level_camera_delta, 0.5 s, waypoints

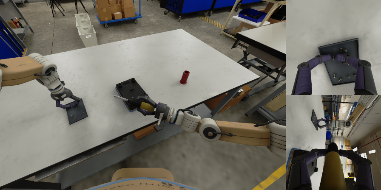R -31 419 303, -93 -2 38, 2 -100 -1, 23, tips 0 -21 129, 0 18 130. L -420 574 386, 0 100 0, 94 0 35, 9, tips 0 13 130, 0 -12 130. Base. Head 0 50. Camera 576, 0 77 64, 100 0 0

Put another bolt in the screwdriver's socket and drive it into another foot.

R500499500500500500485t500519487i500472481 L499504500500500500498t500498499i500501499 B500500500
